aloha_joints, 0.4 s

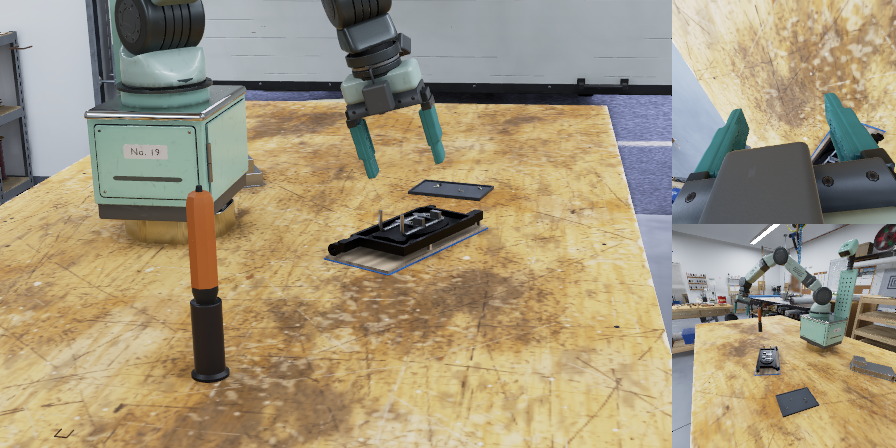R joints 39 45 -9 82 28 50 31, 462 -407 240, 26 9 -96, -96 6 -26, 80. Camera 637 -1728 570, -19 94 -30, 98 19 -2
[0.673, 0.779, -0.164, 1.431, 0.485, 0.869, 0.535, 0.85]

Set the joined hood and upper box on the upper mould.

[0.593, 0.763, -0.062, 1.496, 0.528, 0.763, 0.467, 0.85]
